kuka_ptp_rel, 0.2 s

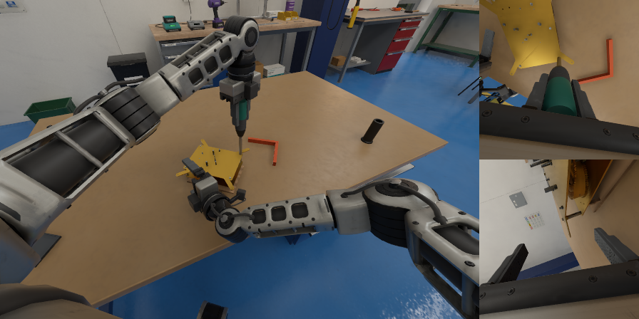R joints 65 -3 -115 87 -32 -48 -154, 409 236 98, 60 78 -18, -17 -9 -98, 107. L joints 78 13 -55 58 62 -110 99, 570 126 218, 0 0 -100, 89 -46 0, 34. Torso joints 393. Base. Head 14 45. Camera 119 19 509, 69 17 -71, 24 -97 0

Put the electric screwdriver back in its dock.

R: PTP_REL {A1 0.65, A2 0.14, A3 0.22, A4 0.84, A5 0.87, A6 -0.26, A7 -0.54}
L: PTP_REL {A1 1.96, A2 0.48, A3 -1.71, A4 -0.17, A5 2.38, A6 -0.14, A7 0.50}
L: GRIP(0.0)
SET_torso({t1 -4.9})
